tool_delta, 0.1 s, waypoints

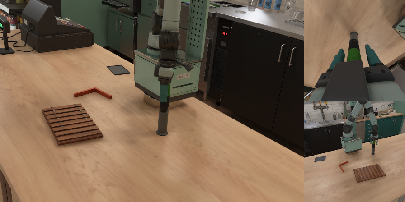R 83 565 1311, 0 100 0, 18 0 98, 67. Camera 736, 2 41 91, 100 -6 0

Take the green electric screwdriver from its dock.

R500499503500500500500
